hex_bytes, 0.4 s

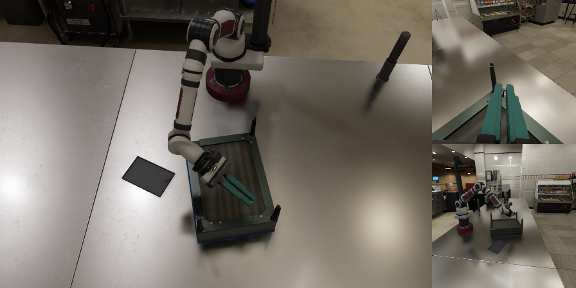R 87 938 424, 77 40 -50, -59 13 -80, 6. Camera 1108, 0 84 54, 100 0 0

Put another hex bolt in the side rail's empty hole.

6688619416B18C5674FFF
